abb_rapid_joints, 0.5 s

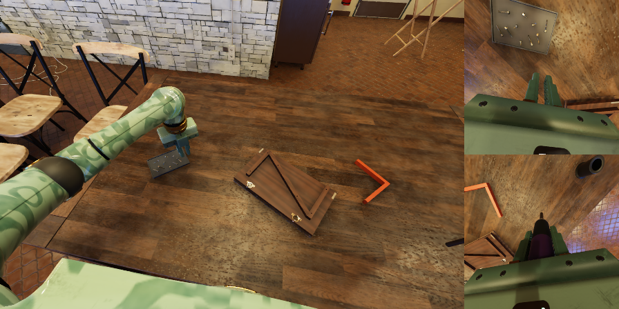R joints -10 70 25 108 121 -130 -79, 337 -522 997, -1 1 -100, -71 -71 0, 33. L joints 50 32 -48 84 92 -120 -66, 510 242 871, 0 0 -100, 62 -79 0, 12. Torso joints 366. Base. Camera 130 12 1395, 60 10 -79, 16 -99 0
T_ROB_R: MoveAbsJ [-10.2,69.9,25.2,108.1,121.1,-130.4,-78.6], vmax, fine, tool0;
T_ROB_R: g_MoveTo 33.3;
T_ROB_L: MoveAbsJ [49.6,32.2,-47.6,84.4,91.9,-119.7,-65.8], vmax, fine, tool0;
T_ROB_L: g_MoveTo 11.8;
Set_torso [366.2];
Set_base [0.0,0.0,0.0];

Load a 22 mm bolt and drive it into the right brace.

T_ROB_R: MoveAbsJ [-10.3,69.6,25.6,107.9,121.0,-130.5,-79.0], vmax, fine, tool0;
T_ROB_R: g_MoveTo 23.4;
T_ROB_L: MoveAbsJ [49.8,32.1,-47.8,84.3,91.9,-119.9,-64.9], vmax, fine, tool0;
Set_base [0.1,52.3,0.0];
